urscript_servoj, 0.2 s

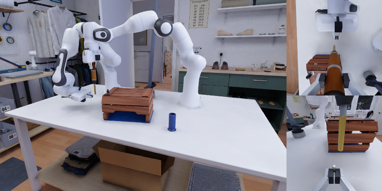R joints -21 29 1 136 56 87 13, 414 -308 97, -22 96 -18, 97 23 0, 2. L joints 56 31 6 77 -3 71 -15, 417 -261 318, 1 -2 -100, -97 -23 0, 31. Camera 1372 523 468, -88 -38 -29, -39 92 -1
servoj([-0.3654, 0.5068, 0.0223, 2.3799, 0.9707, 1.5236, 0.2247]) # right
rq_move(249) # right
servoj([0.9744, 0.5398, 0.0989, 1.3480, -0.0501, 1.2311, -0.2627]) # left
rq_move(157) # left

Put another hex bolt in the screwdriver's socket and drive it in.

servoj([-0.3549, 0.5366, 0.0662, 2.3943, 1.0716, 1.5208, 0.2068]) # right
rq_move(245) # right
servoj([0.9750, 0.5397, 0.0986, 1.3452, -0.0510, 1.2349, -0.2621]) # left
rq_move(255) # left
